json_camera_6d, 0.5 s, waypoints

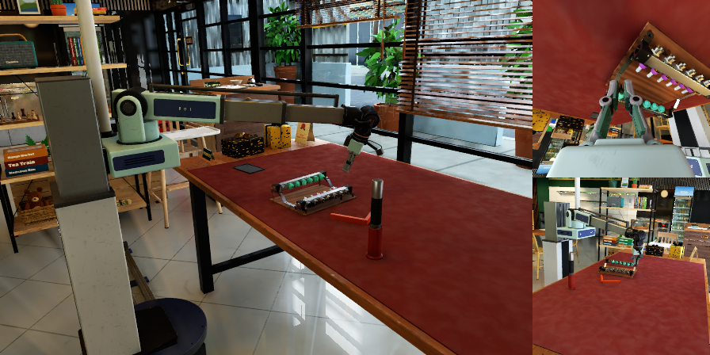R 326 -40 1632, -26 82 50, -39 39 -84, 9. Base. Camera 593, -4 -95 -31
{"arm": {"position": [0.326, -0.040, 1.632], "rotation": [0.883, 0.412, -0.223, -0.391, 0.387, -0.835], "gripper": 0.009}, "base": [0.000, 0.000, 0.000]}

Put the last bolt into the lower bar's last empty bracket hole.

{"arm": {"position": [0.360, 0.031, 1.588], "rotation": [0.817, 0.508, -0.274, -0.461, 0.289, -0.839], "gripper": 0.008}, "base": [0.000, 0.000, 0.000]}
